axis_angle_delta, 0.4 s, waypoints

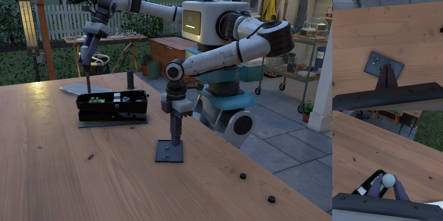R 622 -11 1025, 46 22 -86, 42 -91 0, 37. L 351 390 804, 0 0 -100, -20 98 0, 3. Base. Camera 646 1205 1282, -28 -88 -38, -95 30 0

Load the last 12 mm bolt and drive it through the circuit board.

right position: 0.0 0.0 0.1; rotation: 0.12 -0.01 0.99 0.2; gripper: 2.7
left position: 0.7 -1.5 0.7; rotation: -0.58 -0.11 -0.81 6.4; gripper: 0.0
base: 0.0 0.0 0.0
